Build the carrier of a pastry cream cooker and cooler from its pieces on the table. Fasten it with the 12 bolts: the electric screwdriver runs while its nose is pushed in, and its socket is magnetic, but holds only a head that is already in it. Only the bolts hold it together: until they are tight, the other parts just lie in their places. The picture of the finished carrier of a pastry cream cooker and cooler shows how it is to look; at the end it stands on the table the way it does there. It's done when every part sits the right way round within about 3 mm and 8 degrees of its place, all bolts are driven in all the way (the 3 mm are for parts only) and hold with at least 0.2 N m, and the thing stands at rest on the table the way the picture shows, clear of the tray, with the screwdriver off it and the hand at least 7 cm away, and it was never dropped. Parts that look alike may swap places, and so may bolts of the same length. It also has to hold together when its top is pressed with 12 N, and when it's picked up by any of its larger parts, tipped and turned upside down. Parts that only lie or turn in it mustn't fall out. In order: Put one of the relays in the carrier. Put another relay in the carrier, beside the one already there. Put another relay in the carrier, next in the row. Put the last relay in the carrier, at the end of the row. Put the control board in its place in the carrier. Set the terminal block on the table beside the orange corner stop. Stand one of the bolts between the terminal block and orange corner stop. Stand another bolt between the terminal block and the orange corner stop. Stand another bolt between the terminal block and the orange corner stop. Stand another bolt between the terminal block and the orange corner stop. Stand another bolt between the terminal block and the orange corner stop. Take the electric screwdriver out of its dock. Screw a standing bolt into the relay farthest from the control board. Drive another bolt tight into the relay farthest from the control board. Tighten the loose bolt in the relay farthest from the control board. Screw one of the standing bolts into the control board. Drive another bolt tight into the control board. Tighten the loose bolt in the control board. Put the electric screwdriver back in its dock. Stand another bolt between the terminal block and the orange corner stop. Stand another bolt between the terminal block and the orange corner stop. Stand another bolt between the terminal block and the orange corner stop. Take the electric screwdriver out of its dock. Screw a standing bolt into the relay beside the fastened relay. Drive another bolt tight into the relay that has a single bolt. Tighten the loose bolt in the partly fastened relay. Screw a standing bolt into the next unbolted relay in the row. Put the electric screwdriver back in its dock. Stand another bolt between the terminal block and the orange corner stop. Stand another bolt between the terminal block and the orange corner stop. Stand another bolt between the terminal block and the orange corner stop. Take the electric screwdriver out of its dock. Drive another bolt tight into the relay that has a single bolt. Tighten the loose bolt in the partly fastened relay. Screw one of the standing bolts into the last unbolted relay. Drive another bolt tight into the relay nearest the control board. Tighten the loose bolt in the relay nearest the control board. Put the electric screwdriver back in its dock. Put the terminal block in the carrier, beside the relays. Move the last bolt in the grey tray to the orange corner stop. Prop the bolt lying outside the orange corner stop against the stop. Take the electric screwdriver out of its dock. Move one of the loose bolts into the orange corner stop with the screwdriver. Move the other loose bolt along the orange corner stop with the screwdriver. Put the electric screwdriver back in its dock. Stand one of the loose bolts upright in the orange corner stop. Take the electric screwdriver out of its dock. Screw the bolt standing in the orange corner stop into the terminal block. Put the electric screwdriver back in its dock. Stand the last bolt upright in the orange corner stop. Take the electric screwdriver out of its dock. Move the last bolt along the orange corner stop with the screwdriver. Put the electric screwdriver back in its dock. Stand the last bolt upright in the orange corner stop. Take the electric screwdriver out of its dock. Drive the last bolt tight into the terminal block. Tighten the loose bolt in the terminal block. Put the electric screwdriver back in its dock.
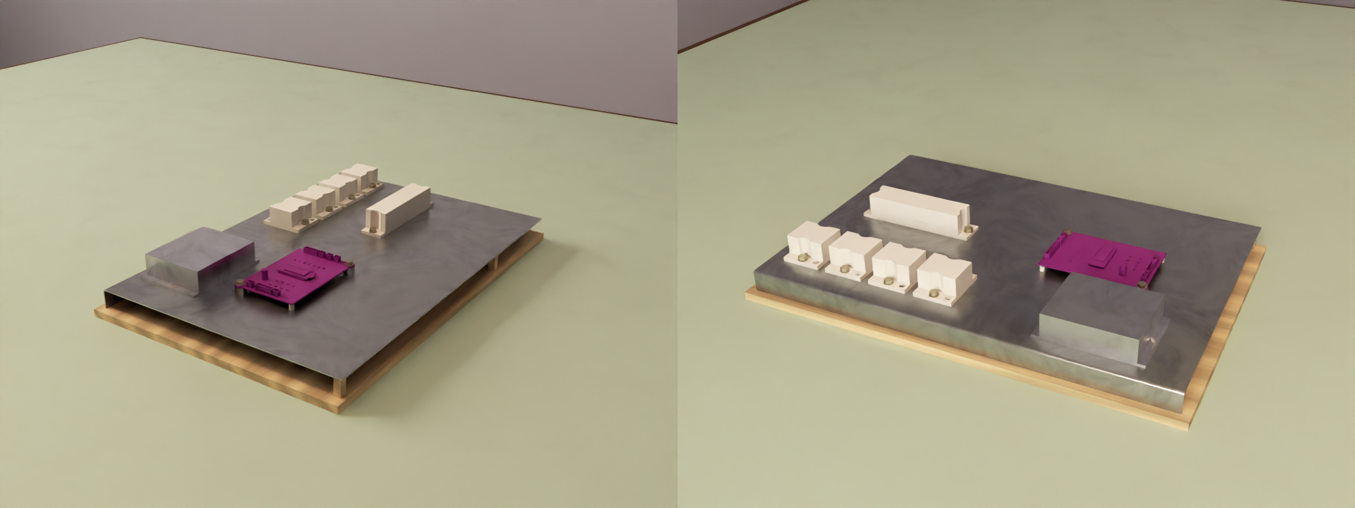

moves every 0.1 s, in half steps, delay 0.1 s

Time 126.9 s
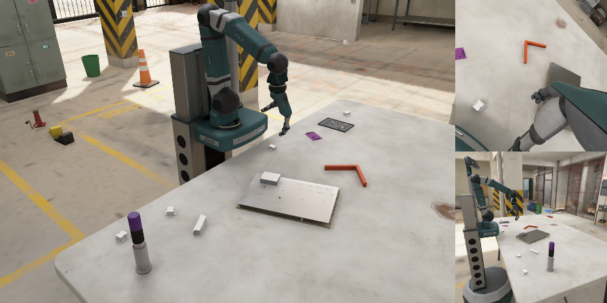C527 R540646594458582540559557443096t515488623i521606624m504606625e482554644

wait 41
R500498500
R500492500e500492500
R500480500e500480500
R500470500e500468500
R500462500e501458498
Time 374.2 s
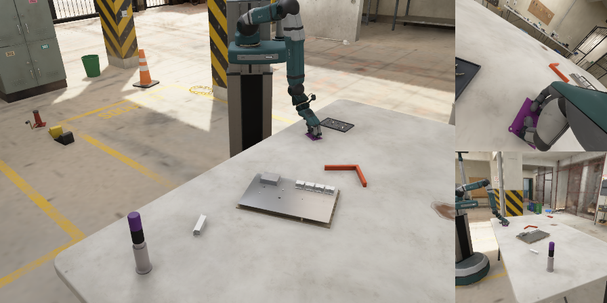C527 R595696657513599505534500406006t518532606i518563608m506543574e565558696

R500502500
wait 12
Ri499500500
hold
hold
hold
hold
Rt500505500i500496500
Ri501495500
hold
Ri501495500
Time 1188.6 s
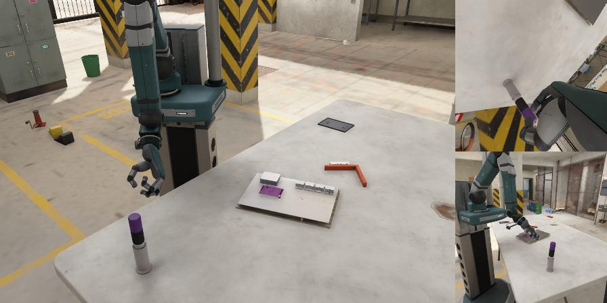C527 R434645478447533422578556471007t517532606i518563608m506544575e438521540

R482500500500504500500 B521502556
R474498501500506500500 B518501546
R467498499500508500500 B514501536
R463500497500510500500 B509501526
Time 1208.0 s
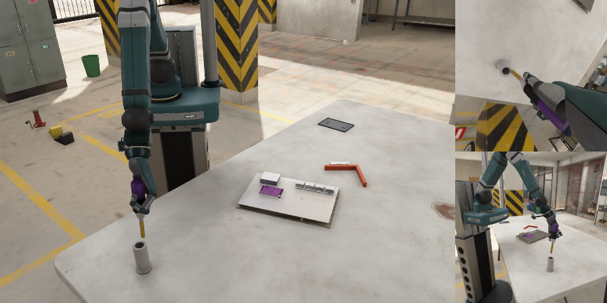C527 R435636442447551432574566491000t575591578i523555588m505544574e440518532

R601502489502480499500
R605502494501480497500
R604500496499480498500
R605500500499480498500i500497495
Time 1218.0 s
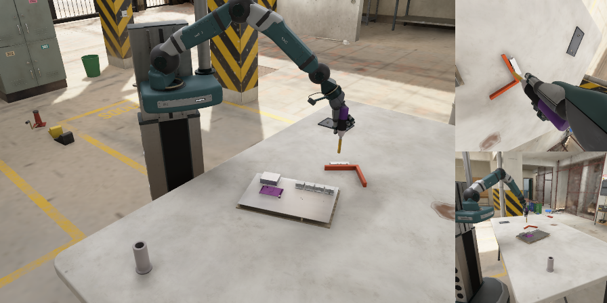C527 R612646572553551432530564571000t571593578i522553587m505542573e511543600

R504546525505504497500
R502542521505502497500
R500532513
R502518508
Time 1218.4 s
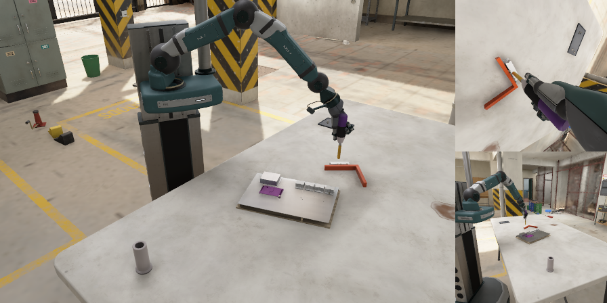C527 R613654575552552433532561572000t571593578i522552587m505542573e514547600

R500508504i500497495
hold
hold
hold
hold
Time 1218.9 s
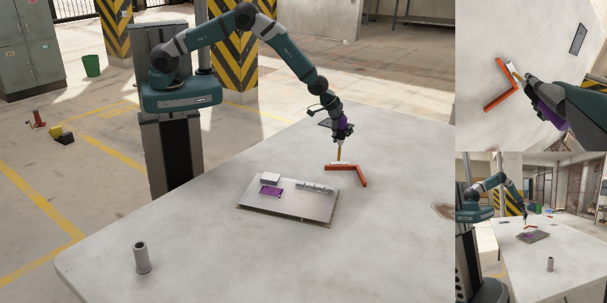C527 R613656575552552433532561572000t571593578i522552587m505542573e515549601

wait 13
R496498502
R491502496500502500500
R486504489
R481504485500504500500
R484504486
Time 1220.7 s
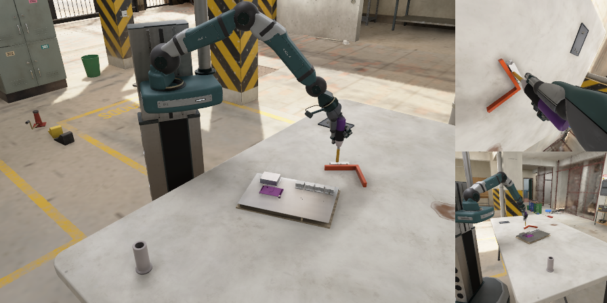C527 R611657573552552432533561572000t571593578i522552587m505542573e515548600

R488506490
R493506495501502502500
R496506500
R496506502
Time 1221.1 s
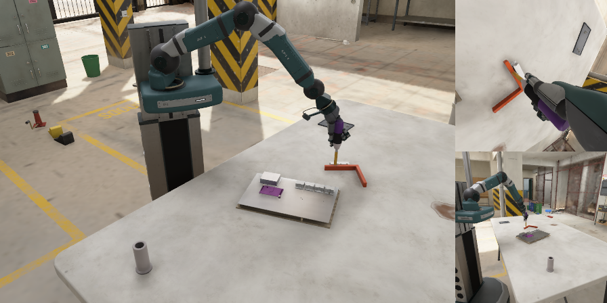C527 R608659571551552431534561572000t571593578i522552587m505542573e514548599

R499504503
R499502503
hold
hold
hold
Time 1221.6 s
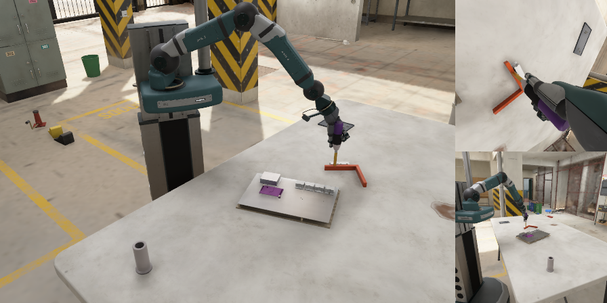C527 R608660571551552431534561572000t571593578i522552587m505542573e515549599

hold
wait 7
R500498500
R500492500
R501488502
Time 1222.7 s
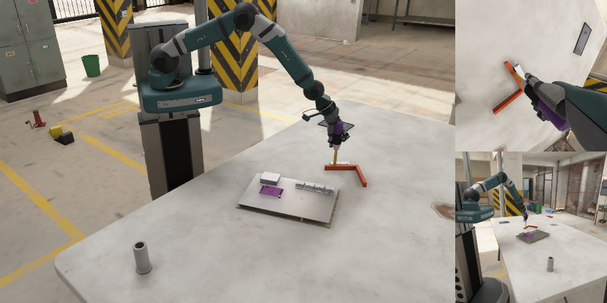C527 R608660571550552431534561572000t571593578i522552587m505542573e515549599

R503486505
R507488510500498500500
R514490513
R517492516500498500500
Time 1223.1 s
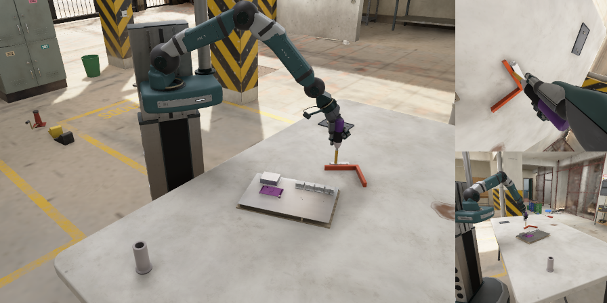C527 R610657573551552432534561572000t571593578i522552587m505542573e514548599

R516492519500496500500
R511494517
R505494511
hold
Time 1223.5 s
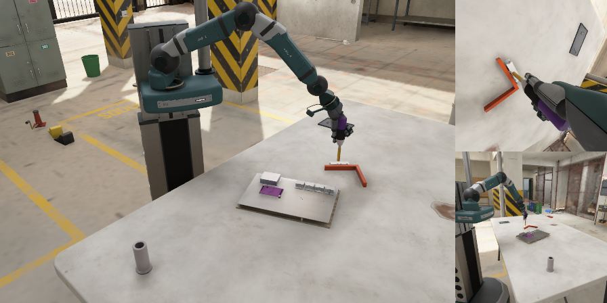C527 R613656575553552433532561572000t571593578i522552587m505542573e515549601

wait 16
R498500501
R496502502
R496504500
R497504499
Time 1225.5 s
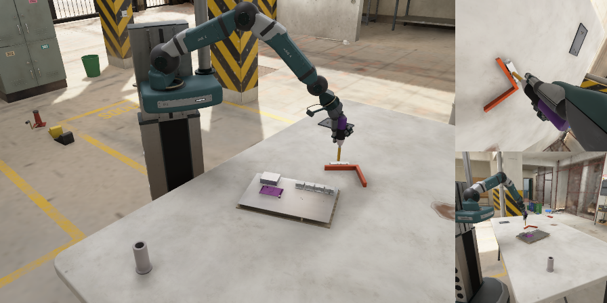C527 R612657575553552433532561572000t571593578i522552587m505542573e515549600

R498504496503502501500
R497504499
R498506501
R498506501
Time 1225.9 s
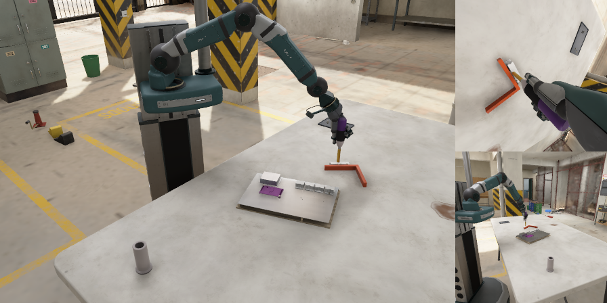C527 R612658574552552432533561572000t571593578i522552587m505542573e515550600

hold
R499500503
R499500503
hold
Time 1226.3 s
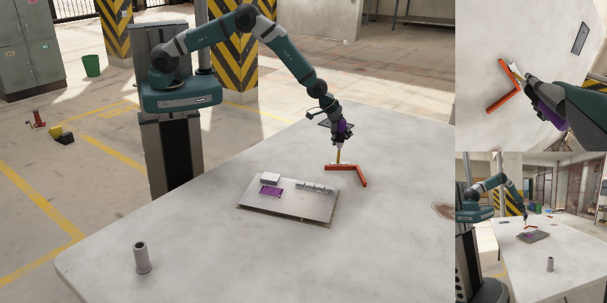C527 R612659574552552432533561572000t571593578i522552587m505542573e516550600

R501500502
hold
hold
hold
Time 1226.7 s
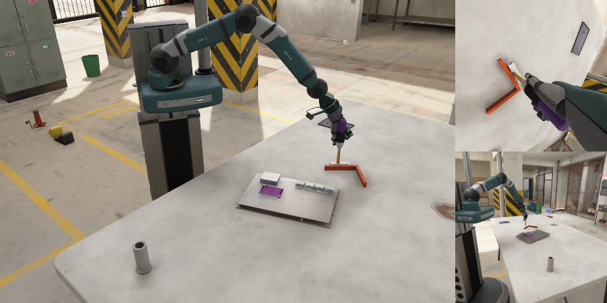C527 R612659574552552432533561572000t571593578i522552587m505542573e516551600

hold
hold
hold
hold
